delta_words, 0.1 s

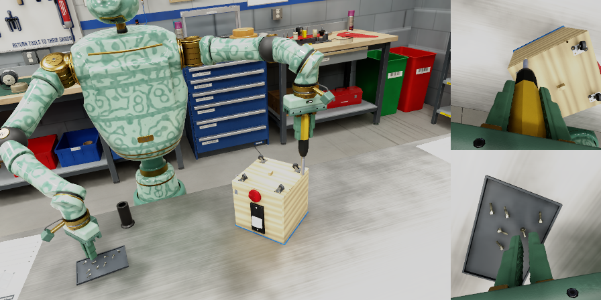R -472 691 723, 0 100 0, -84 0 55, 9. L 191 414 857, -1 100 1, -97 -1 -26, 28. Base. Camera 730, -4 46 89, 100 9 0

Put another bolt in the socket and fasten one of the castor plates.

R right 3 down 9 away 4 ccw 1 open 1 L down 5 tipaway 0 close 28 B500500500
